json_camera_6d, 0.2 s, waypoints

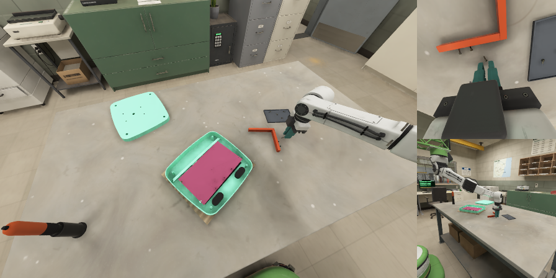R 392 -22 704, -3 56 83, 3 -83 56, 11. Base. Head -20 56. Camera 1361, 0 -56 -83
{"arm": {"position": [0.392, -0.022, 0.704], "rotation": [-0.999, -0.039, -0.005, 0.030, -0.830, 0.557], "gripper": 0.011}, "base": [0.000, 0.000, 0.000], "head": [-0.347, 0.979]}

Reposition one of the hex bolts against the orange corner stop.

{"arm": {"position": [0.392, -0.028, 0.695], "rotation": [-0.999, -0.040, -0.005, 0.030, -0.830, 0.558], "gripper": 0.039}, "base": [0.000, 0.000, 0.000], "head": [-0.346, 0.979]}
